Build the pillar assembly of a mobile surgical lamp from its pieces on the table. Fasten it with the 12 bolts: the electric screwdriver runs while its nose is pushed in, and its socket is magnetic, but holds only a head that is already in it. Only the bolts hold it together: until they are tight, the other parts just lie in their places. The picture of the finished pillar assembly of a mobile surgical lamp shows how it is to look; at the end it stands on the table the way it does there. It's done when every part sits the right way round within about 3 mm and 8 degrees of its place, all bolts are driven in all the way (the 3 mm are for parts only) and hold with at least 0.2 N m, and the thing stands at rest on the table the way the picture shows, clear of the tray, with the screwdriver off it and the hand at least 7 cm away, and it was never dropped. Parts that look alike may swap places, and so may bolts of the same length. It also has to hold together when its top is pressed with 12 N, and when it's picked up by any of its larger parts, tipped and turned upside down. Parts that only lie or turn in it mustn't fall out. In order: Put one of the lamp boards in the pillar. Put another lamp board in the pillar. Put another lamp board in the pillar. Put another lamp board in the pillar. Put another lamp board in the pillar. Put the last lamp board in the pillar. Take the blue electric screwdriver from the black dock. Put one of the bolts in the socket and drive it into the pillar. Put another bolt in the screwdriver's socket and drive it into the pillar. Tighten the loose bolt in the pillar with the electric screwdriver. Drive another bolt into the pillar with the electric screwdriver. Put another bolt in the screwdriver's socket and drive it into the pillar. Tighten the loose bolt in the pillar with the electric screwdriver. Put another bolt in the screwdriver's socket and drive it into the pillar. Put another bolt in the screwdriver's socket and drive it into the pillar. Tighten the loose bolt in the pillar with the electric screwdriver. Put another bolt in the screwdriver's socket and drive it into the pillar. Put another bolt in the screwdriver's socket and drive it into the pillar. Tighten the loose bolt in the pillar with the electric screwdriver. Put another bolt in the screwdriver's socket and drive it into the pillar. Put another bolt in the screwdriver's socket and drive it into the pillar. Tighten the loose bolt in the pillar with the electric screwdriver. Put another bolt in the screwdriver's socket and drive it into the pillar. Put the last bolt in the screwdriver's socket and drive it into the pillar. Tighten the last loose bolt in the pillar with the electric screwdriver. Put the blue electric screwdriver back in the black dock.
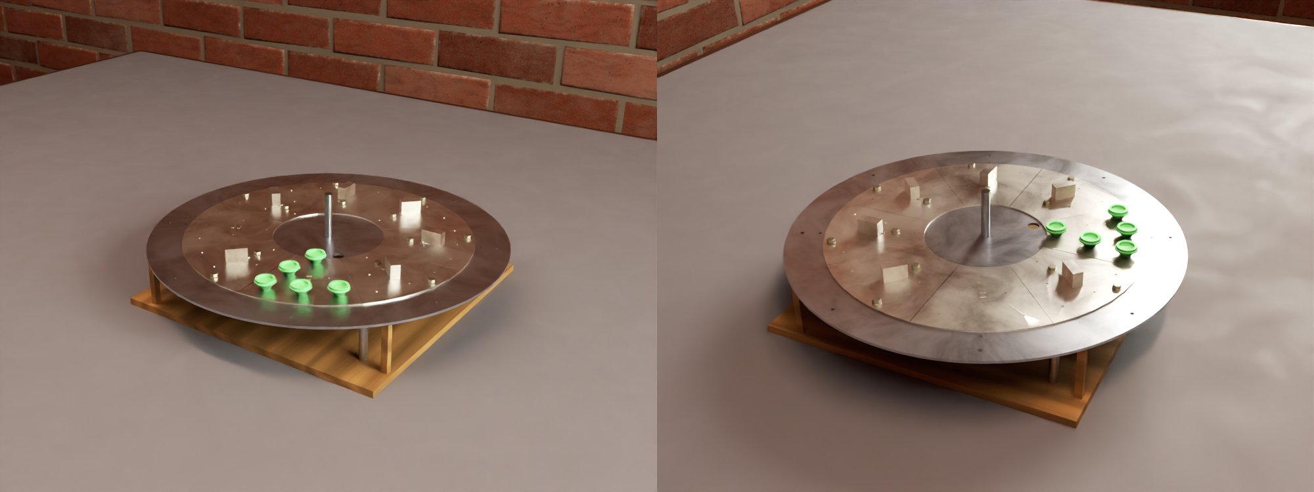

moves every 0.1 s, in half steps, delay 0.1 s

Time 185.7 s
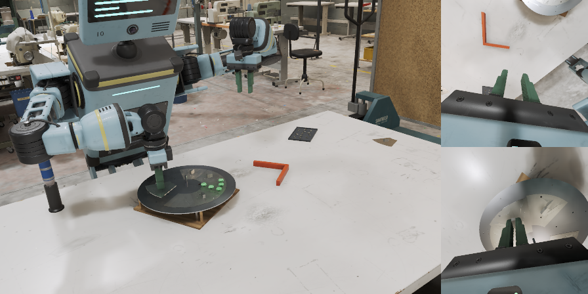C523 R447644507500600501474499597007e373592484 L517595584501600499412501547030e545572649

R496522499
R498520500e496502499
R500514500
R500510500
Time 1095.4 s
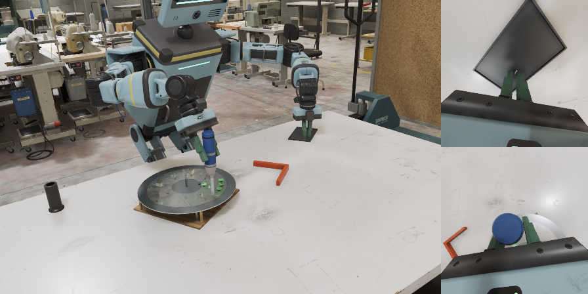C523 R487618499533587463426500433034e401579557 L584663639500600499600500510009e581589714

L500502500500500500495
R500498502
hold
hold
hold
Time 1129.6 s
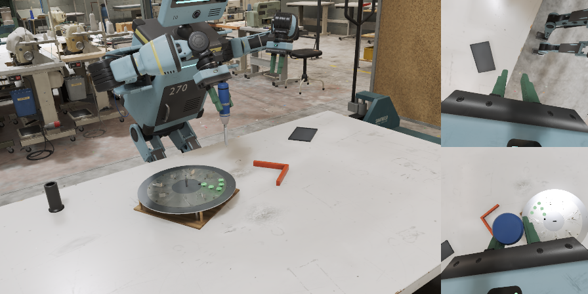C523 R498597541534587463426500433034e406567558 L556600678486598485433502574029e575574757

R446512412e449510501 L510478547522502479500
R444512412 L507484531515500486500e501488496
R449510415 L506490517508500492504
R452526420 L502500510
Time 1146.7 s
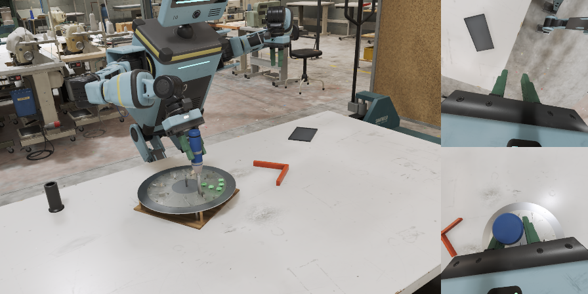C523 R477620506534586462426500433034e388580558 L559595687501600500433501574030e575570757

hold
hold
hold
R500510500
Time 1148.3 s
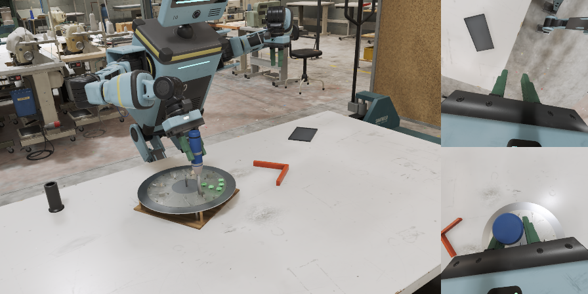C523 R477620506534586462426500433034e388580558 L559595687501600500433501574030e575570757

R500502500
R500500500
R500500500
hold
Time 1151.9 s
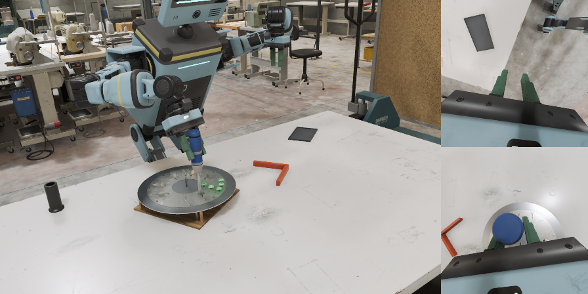C523 R477620506534587463426500433034e389580558 L559595687501600500433500574030e575570757

R500492500
R500492502
R498490502
R496488501
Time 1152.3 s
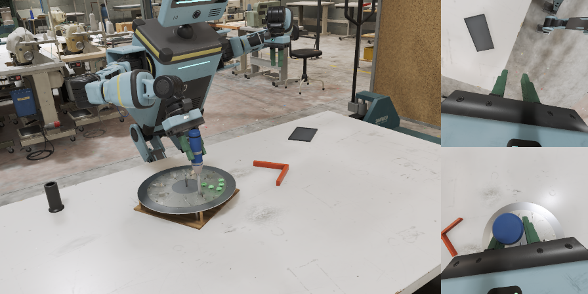C523 R477620506533587463426500433034e389580558 L559595687501600500433500574030e575570757

hold
R500498500
hold
hold
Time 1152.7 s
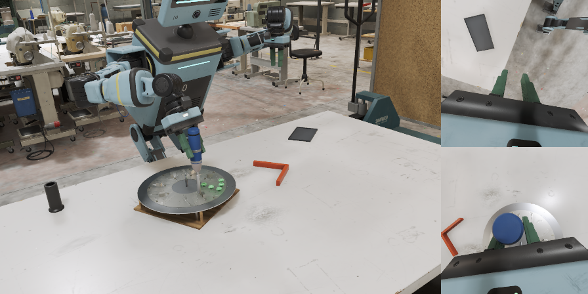C523 R477618506534586463426500433034e389579558 L559595687501600500433501574030e575570757

hold
hold
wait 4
R500492502
R500486502
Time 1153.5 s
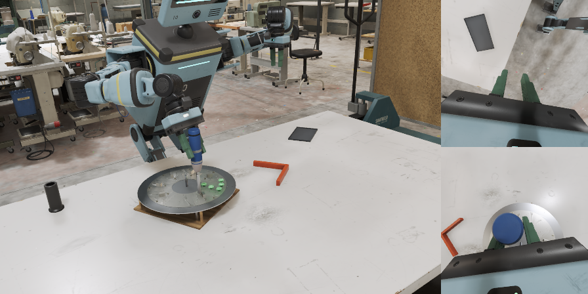C523 R477618506533587463426500433034e389579558 L559595687501600500433500574030e575570757

R505476497
R514472491
R529478483
R541490475e550488493
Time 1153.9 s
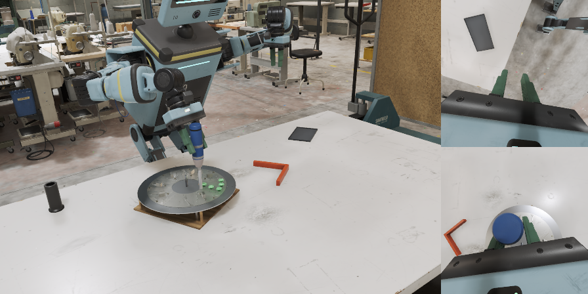C523 R479614504533587463426500433034e391578558 L559595687501600500433501574030e575570757

R541500475 Le500500500
R531504481
R518508490
R505522497
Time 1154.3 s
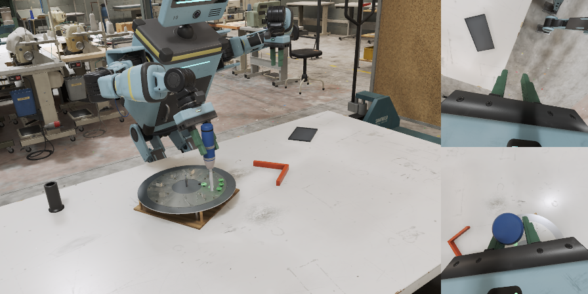C523 R487614500533587463426500433034e401575557 L559595687501600500433501574030e575569757

R502516498
R500512500
R500506502
hold
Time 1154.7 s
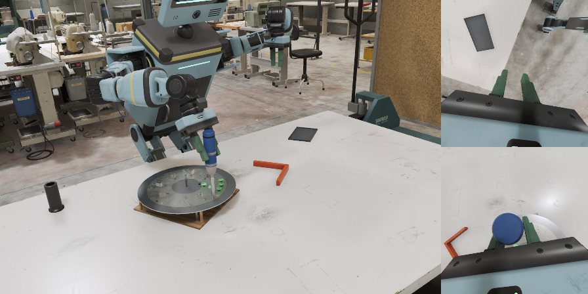C523 R488618499533587463426500433034e402577557 L559595687501600500433500574030e575570757

hold
hold
R498498500
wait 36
R500500500
R502502498
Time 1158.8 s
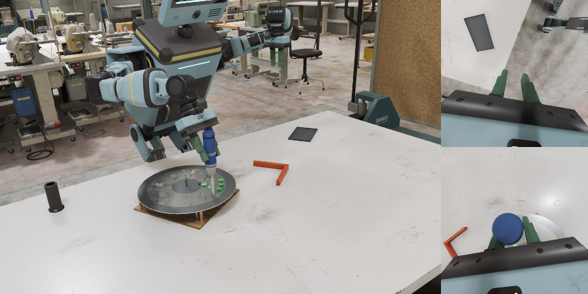C523 R487618499533587463426500433034e402577557 L559595687501600500433500574030e575570757

R502504498
R502502500
R502500502
R501500504
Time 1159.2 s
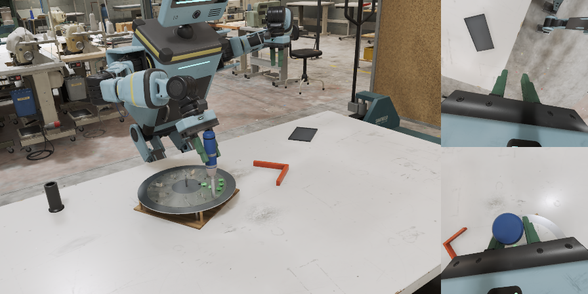C523 R488619499533587463426500433034e402578557 L559595687501600500433501574030e575570757

R499500504
hold
R496498501
R498498498
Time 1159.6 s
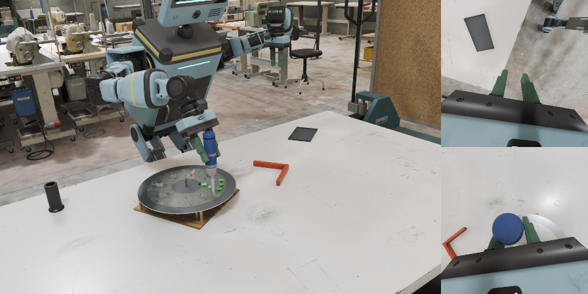C523 R488619499533586462426500433034e402578557 L559595687501600500433500574030e575570757

hold
R502498498
R502498498
hold
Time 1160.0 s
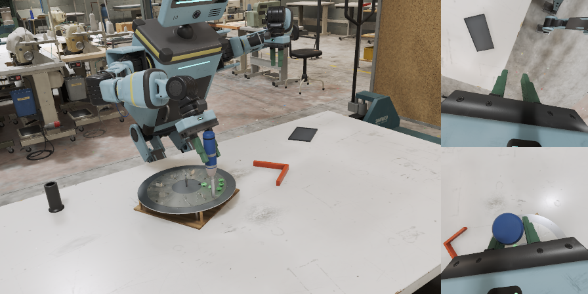C523 R488619499534587463426500433034e402578557 L559595687501600500433501574030e575570757

R500498500
hold
hold
hold
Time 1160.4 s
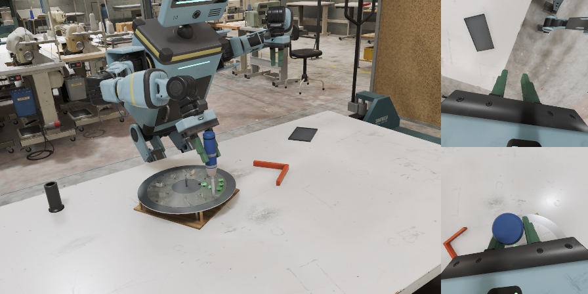C523 R488619499533587463426500433034e402578557 L559595687501600500433501574030e575570757

hold
hold
hold
hold
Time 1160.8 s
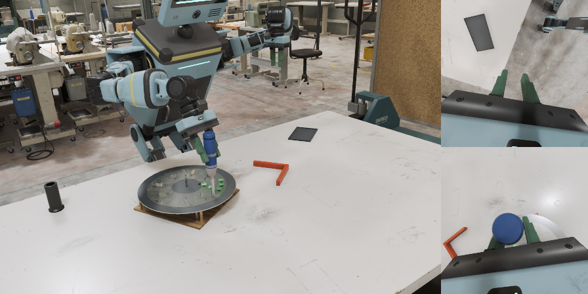C523 R488619499533587463426500433034e402578557 L559595687501600500433501574030e575570757

hold
hold
hold
hold
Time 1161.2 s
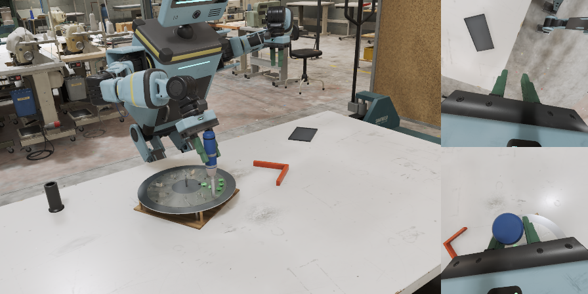C523 R488619499533587463426500433034e402578557 L559595687501600500433501574030e575570757

hold
hold
hold
hold
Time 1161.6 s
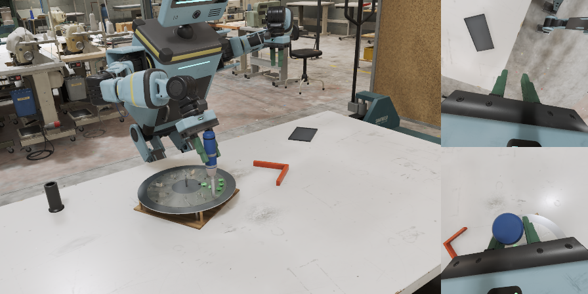C523 R488619499533587463426500433034e402578557 L559595687501600500433500574030e575570757

hold
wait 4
R500502500
R498506502
R498510500
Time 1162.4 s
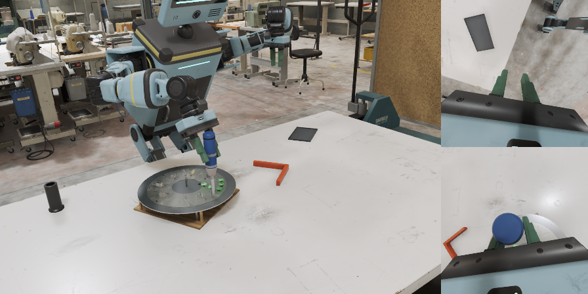C523 R488619499533587463426500433034e402578557 L559595687501600500433501574030e575570757

R500514500
R500512500
R500512500
R500510500
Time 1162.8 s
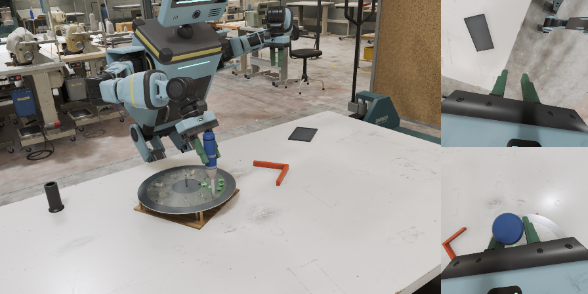C523 R487620499534586462426500433034e401578557 L559595687501600500433501574030e575570757

R500512500
hold
hold
R500512500
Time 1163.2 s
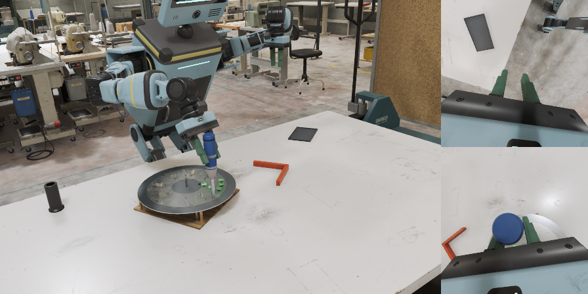C523 R487620499534586462426500433034e401578557 L559595687501600500433501574030e575570757

hold
hold
hold
hold
